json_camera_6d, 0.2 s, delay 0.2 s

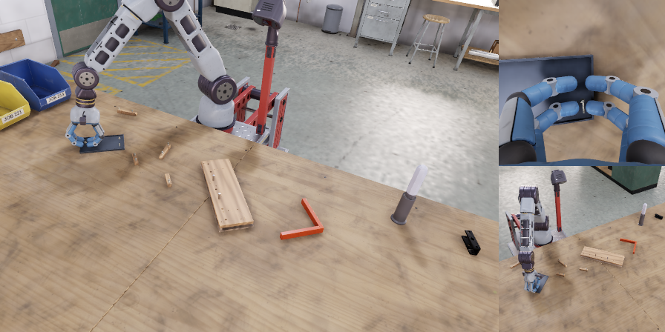R -586 -76 1288, -20 88 44, -93 -3 -36, 9, tips 18 -13 130, 18 12 131, -18 13 130, -18 -12 130. Base. Camera 764, 9 -80 -59
{"arm": {"position": [-0.586, -0.076, 1.288], "rotation": [0.301, 0.482, -0.823, -0.932, -0.032, -0.360], "gripper": 0.009, "thumb": [0.018, -0.013, 0.130], "index": [0.018, 0.012, 0.131], "middle": [-0.018, 0.013, 0.130], "ring": [-0.018, -0.012, 0.130]}, "base": [0.000, 0.000, 0.000]}

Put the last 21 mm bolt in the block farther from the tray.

{"arm": {"position": [-0.586, -0.075, 1.289], "rotation": [0.301, 0.480, -0.824, -0.932, -0.032, -0.360], "gripper": 0.000, "thumb": [0.018, -0.006, 0.130], "index": [0.018, 0.005, 0.131], "middle": [-0.018, 0.006, 0.130], "ring": [-0.018, -0.007, 0.131]}, "base": [0.000, 0.000, 0.000]}
